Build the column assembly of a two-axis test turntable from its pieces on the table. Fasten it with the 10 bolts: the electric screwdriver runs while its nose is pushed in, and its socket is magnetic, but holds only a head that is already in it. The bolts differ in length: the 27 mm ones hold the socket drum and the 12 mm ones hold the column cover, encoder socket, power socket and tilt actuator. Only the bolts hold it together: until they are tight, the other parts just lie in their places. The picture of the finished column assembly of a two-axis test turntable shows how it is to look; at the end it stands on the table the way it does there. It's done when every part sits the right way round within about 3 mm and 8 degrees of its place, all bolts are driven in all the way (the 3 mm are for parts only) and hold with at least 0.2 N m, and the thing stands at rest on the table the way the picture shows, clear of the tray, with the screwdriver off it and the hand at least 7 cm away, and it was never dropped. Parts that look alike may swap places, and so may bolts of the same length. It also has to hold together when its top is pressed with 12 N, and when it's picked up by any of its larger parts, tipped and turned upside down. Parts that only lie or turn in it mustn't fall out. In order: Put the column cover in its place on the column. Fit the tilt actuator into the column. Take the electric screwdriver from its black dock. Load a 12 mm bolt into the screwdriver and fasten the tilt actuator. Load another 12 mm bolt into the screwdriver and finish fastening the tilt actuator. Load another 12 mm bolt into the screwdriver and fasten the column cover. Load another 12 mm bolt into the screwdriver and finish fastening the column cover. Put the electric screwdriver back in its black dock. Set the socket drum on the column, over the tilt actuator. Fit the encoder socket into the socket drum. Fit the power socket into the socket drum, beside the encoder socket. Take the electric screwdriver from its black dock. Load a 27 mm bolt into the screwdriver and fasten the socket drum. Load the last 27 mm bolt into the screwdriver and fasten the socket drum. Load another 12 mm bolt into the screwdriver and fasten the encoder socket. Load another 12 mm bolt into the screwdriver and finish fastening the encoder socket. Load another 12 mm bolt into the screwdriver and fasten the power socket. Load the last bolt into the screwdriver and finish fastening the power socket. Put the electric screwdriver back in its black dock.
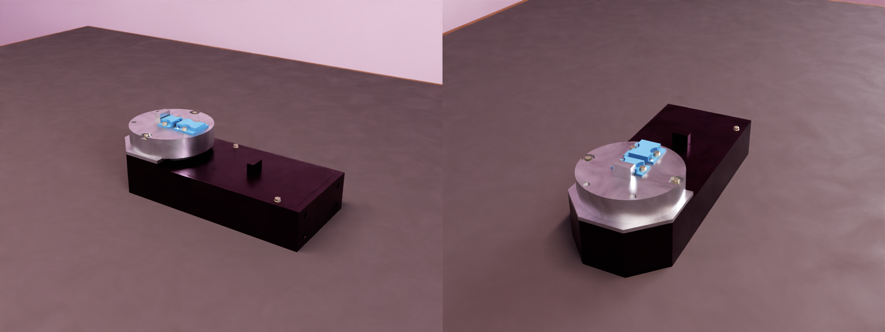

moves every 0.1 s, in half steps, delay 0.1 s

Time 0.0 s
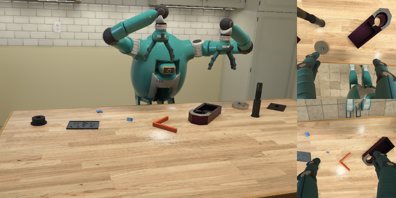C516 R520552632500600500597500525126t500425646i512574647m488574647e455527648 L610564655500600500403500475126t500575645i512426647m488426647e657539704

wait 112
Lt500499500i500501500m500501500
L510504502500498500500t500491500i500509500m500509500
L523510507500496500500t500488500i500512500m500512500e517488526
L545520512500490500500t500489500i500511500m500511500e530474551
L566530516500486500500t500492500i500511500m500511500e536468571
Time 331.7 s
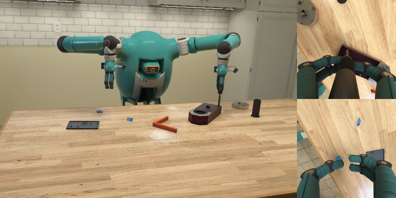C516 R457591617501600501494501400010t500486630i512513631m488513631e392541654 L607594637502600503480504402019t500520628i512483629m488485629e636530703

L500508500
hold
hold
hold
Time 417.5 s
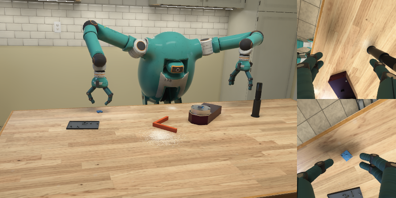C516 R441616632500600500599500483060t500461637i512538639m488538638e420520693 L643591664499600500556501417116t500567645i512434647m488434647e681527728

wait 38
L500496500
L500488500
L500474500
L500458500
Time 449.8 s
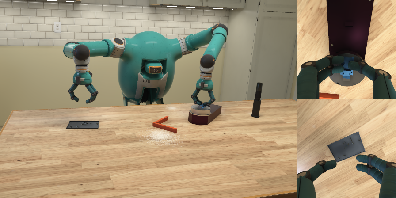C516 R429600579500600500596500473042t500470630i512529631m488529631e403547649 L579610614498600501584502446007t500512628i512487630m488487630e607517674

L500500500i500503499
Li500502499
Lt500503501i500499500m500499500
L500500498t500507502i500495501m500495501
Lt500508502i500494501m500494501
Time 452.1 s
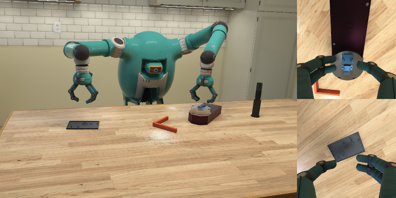C516 R429600579500600500596500473042t500470630i512529631m488529631e403547649 L579604614498600501584502446044t500531629i512470631m488470631e607514675

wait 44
Rt500505500i500498500m500497500
R500504500500512500500t500513500i500489500m500489500 L500494500
R500510502500528502500t500513500i500488500m500488500 L502486500
R501520504499552504500i500488500m500488500 L516474503
R501530506499574506500t500506500i500495500m500495500 L533466509t500501500i500499500m500498500
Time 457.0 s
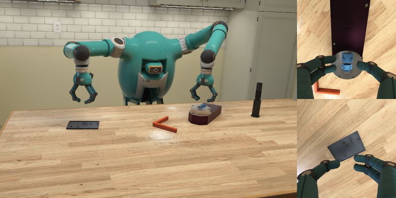C516 R429601579499600500593501463024t500480630i512521631m488521631e403548649 L579603614498600501584502446044t500531629i512470631m488470631e607513675

R503536507496588507500t500501500e498506502 L556466516498500500500
R503536507494596507500t500497499i500497499m500497499 L575470522
R502536509494600507500t500503496i500491497m500491497 L586472527498502502500t500501500i500499500
R502536509492598507500t500509493i500487494m500487494 L591474526e560504552
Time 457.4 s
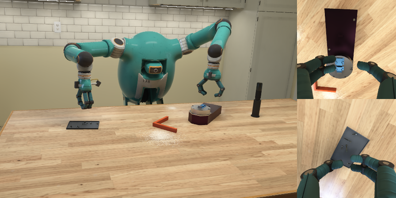C516 R429608581494600500552503415015t500483630i512516631m488515631e402550649 L591596617499600500584501446046t500532629i512469631m488469631e615510683

R502538509492596507500t500510494i500490495m500490495 L595476526498502500500
R503538507491592506500t500499503i500504502m500505502 L593474526498502498500
R503540507492574507500 L590474528498502498500
R499534504495552505500i500508504m500508504 L591472526496502499500
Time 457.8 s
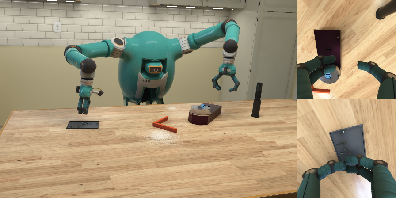C516 R430617583489599500482498402000t500491624i512506626m488505626e403553649 L611590623498600498583500445047t500532629i512469631m488468631e627511694

R500534502497530503500i500504502 L591472526
R500532502 L591474526498502500500
R500526500498502500500 L591474526
R500518500 L590472528498502500500
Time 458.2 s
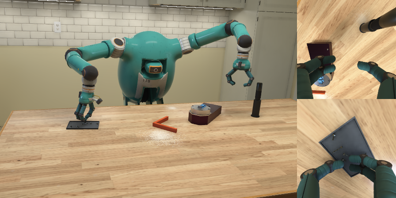C516 R430624584486599501458495409010t500486629i512513630m488513630e404557649 L631584629498600496583499444047t500532629i512469631m488468631e634512705

R500508500 L588472527496502499500
L590476528
R500500500 L577490521498500498500
L559506513
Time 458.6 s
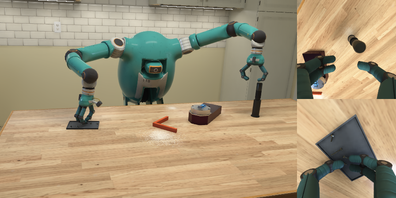C516 R430626584487599500457495410010t500486629i512513630m488513630e403558649 L651578635498600494582498443047t500532629i512469631m488468631e638514712

L536528506
L515548499
L505560497
L501566496
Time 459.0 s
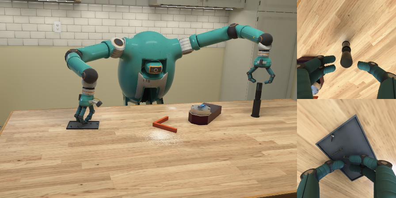C516 R430626584487599500457495410010t500486629i512513630m488513630e403558649 L660584637499600494582497443047t500532629i512469631m488468631e640517712

L499562496
L499556496
L499544496
L498530498
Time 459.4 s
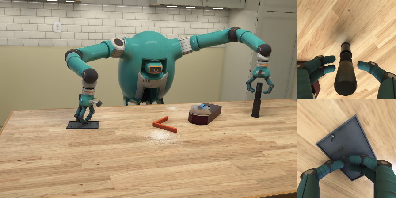C516 R430626584487599500457495410010t500486629i512513630m488513630e403558649 L660597636499600494582497443047t500532629i512469631m488468631e641522709

L498516500
L500506500
hold
hold
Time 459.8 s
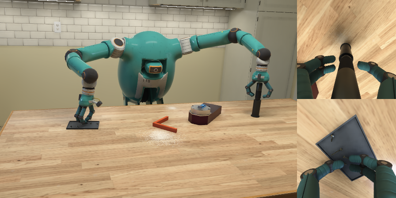C516 R430626584487599500457495410010t500486629i512513630m488513630e403558649 L660602635499600493582497443047t500532629i512469631m488468631e641524708

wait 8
L500500500500502500500
hold
hold
hold
hold
L500502498498500502500
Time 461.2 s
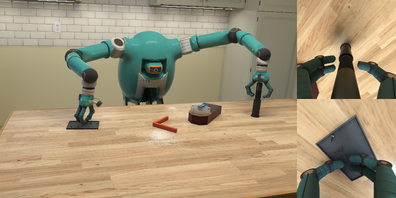C516 R430626584487599500457495410010t500486629i512513630m488513630e403558649 L660602635499600493581497442047t500532629i512469631m488468631e641524708

L498506498
L498508498498500502500
L498508498
L500506500
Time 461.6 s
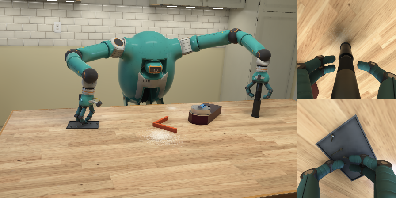C516 R430626584487599500457495410010t500486629i512513630m488513630e403558649 L660603635498600492581497442047t500532629i512469631m488468631e641524709

hold
L500502500
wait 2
Lt500496500i500505500m500505500
hold
Lt500494500i500505500m500505500
Lt500495500i500505500m500505500
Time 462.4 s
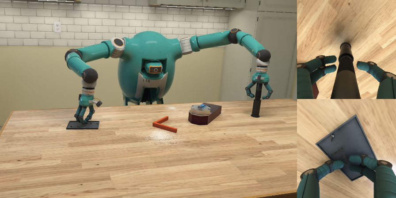C516 R430626584487599500457495410010t500486629i512513630m488513630e403558649 L660603635498600492581497442041t500530629i512472631m488472631e641524709

Li500505500m500505500
Lt500497500i500505500m500505500
Li500505500m500505500
Lt500497500i500505500m500505500
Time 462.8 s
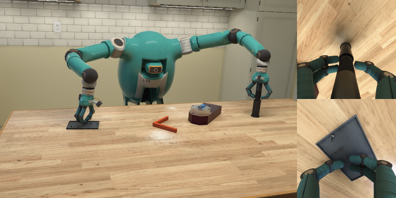C516 R430626584487599500457495410010t500486629i512513630m488513630e403558649 L660603635498600492581497442031t500525630i512477631m488477631e641524709

Lt500497500i500505500m500505500
Lt500496500i500500499m500505500
Lt500501500i500501500m500501500
Lt500496498i500505498m500504498
Lt500491495i500510496m500508496
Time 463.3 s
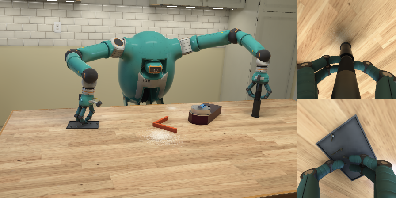C516 R430626584487599500457495410010t500486629i512513630m488513630e403558649 L660603635498600492581497442023t500522629i512481631m488482631e641524709

Lt500486492i500513494m500512493
Lm500511494
Lt500486493i500513494m500512494
hold
hold
Li500514494
hold
hold
hold
hold
hold
hold
hold
hold
hold
hold
hold
hold
hold
hold
hold
hold
hold
Li500514493
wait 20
Lm500513494
hold
hold
R500506500
R500512498
R500512498
R500510500
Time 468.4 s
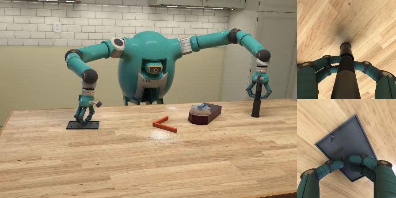C516 R430628583487599500457495410010t500486629i512513630m488513630e404558649 L660603635498600492581497442021t500520629i512482631m488483631e641524709

Lt500487493
hold
R502504500
hold
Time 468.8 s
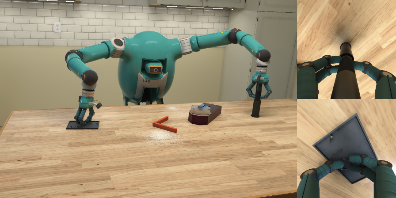C516 R430629583487599500457495410010t500486629i512513630m488513630e404559649 L660603635498600492581497442021t500520629i512482631m488483631e641524709

Rt500501501i500500501
Rt500502500i500499500
Rt500504498i500498499m500498499
R500504500t500505497i500497498m500496498
Rt500505498i500497499
hold
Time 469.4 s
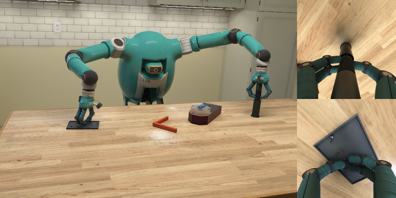C516 R430629584487599501458495410004t500490627i512511629m488511629e404559649 L660603635498600492581497442021t500520629i512482631m488483631e641524709

R500500500i500498500m500498500
Rt500502500i500498500
Rm500498500
Ri500498500m500498500
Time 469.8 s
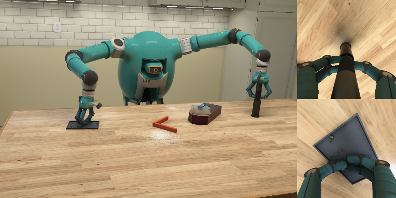C516 R430629584487599501457495410000t500493627i512509629m488509629e404559649 L660603635498600492581497442021t500520629i512482631m488483631e641524709

Ri500498500m500498500
Rt500499500i500499500m500500501
Rt500495503i500502502m500503502
Rt500498502i500502501m500502501
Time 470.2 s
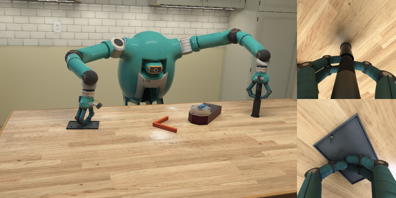C516 R430629584487599500457495410000t500493627i512507629m488507629e404559649 L660603635498600492581497442021t500520629i512482631m488483631e641524709

Rt500501500i500500501m500500501
Rt500504498i500498499m500497499
Rt500505498i500497499
Rm500497499
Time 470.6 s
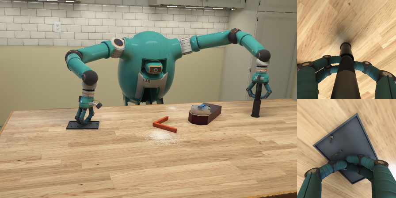C516 R430629584487599500457495410000t500493627i512507629m488507630e404559649 L660603635498600492581497442021t500520629i512482631m488483631e641524709

Ri500498499m500498499
Rt500502499i500497499m500498499
Lm500513493
Rt500503499
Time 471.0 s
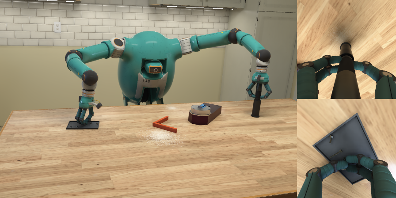C516 R430629584487599500457495410000t500495628i512506629m488505629e404559649 L660603635498600492581497442021t500520629i512482631m488483631e641524709

Rt500501500i500499500m500499500
hold
hold
hold
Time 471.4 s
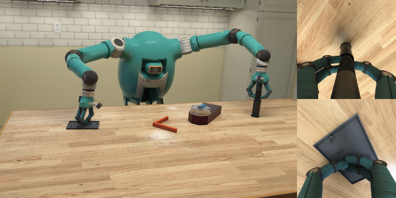C516 R430629584487599500457495410000t500495628i512505629m488505629e404559649 L660603635498600492581497442021t500520629i512482631m488483631e641524709

hold
R500498498
R500494498
R502492500
R500490500 Lt500487494
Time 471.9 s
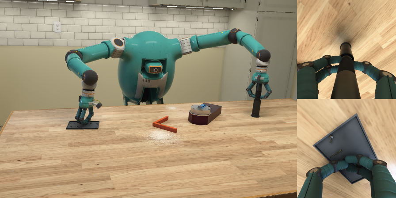C516 R430628583487599500458495410000t500495628i512505629m488505629e404559649 L660603635498600492581497442021t500520629i512482631m488483631e641524709

R500490500
R500490500
R500492498
R500496498
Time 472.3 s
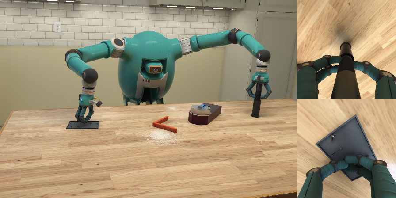C516 R430626584487599500457495410000t500495628i512505629m488505629e403558649 L660603635498600492581497442021t500520629i512482631m488483631e641524709

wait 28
L500500500
R500492500 L500496500
R502480500500500498500 L500488498
R514468503501500494500 L500468498
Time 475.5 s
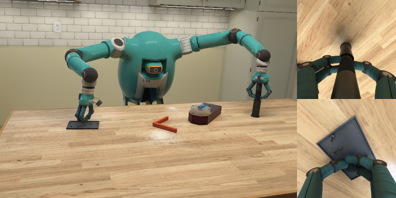C516 R430625583487599500457495410000t500495628i512505629m488505629e403558649 L660603635498600492581497442021t500521629i512482631m488483631e641524709

R531464507502502490500 L500448500
R555470512504504482500 L498430502
R578480517507506475500 L498420502
R591486522508506471500 L498416500i500514492
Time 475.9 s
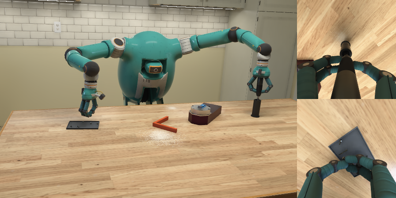C516 R437618585495600502456500410000t500495628i512505629m488505629e403556649 L660593635498600492581497442021t500521629i512482631m488483631e641521711

R597488523507506469500 L496418499
R599488523509506467500e511512494 L482430496499504506500
R597488523509506467500 L465448491497508512500
R598488521509506467500 L444474484497514516500
